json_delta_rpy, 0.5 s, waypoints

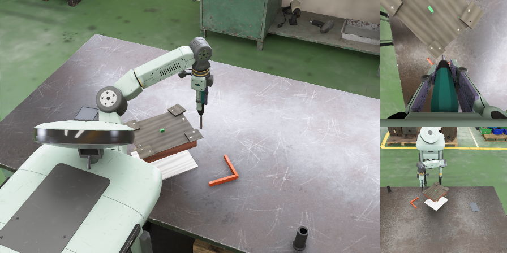R 736 -82 343, -1 -1 -100, 100 9 -1, 27. Base. Camera -470 -560 1448, 67 29 -69, 39 -92 -1

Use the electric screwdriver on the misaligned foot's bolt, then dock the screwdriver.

{"arm": {"position": {"x": 52.3, "y": 106.1, "z": 1.1}, "rotation": {"roll": -0.1, "pitch": -0.4, "yaw": 19.3}, "grip": 0.00}}
